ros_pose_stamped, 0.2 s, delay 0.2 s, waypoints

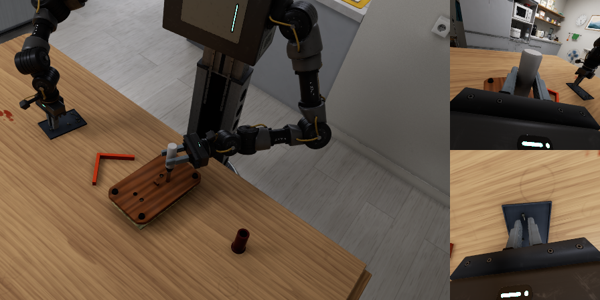R 449 -420 27, 0 0 -100, -24 -97 0, 14. L 485 67 191, 77 -64 -3, -64 -77 0, 30. Base. Camera 1307 457 1250, -66 -17 -73, -42 89 17
right_pose: {position: {x: 0.4490, y: -0.4203, z: 0.0271}, orientation: {x: -0.993, y: 0.122, z: 0.000, w: 0.001}}
right_gripper: {position: 0.0139}
left_pose: {position: {x: 0.4850, y: 0.0675, z: 0.1911}, orientation: {x: 0.673, y: -0.245, z: 0.655, w: 0.240}}
left_gripper: {position: 0.0303}
base: {forward: 0.0000, left: 0.0000, turn_left: 0.000}

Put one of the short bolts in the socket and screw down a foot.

right_pose: {position: {x: 0.4499, y: -0.4190, z: 0.0152}, orientation: {x: -0.993, y: 0.120, z: -0.002, w: -0.001}}
right_gripper: {position: 0.0000}
left_pose: {position: {x: 0.4848, y: 0.0680, z: 0.1860}, orientation: {x: 0.676, y: -0.248, z: 0.651, w: 0.240}}
left_gripper: {position: 0.0000}
base: {forward: 0.0000, left: 0.0000, turn_left: -0.001}
